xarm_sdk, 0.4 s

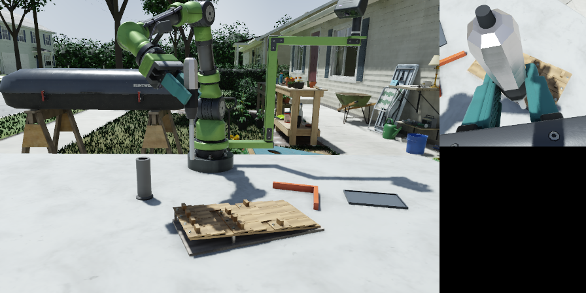R 413 -46 294, 41 68 -60, 85 -52 -1, 30. Camera 1157 4 359, -97 2 -24, 2 100 1
arm.set_servo_cartesian([413.2, -46.4, 294.3, -179.5, -52.8, 58.0])
arm.set_gripper_position(269)

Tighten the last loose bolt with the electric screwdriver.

arm.set_servo_cartesian([467.9, 18.0, 254.5, -180.1, -52.7, 49.9])
arm.set_gripper_position(0)
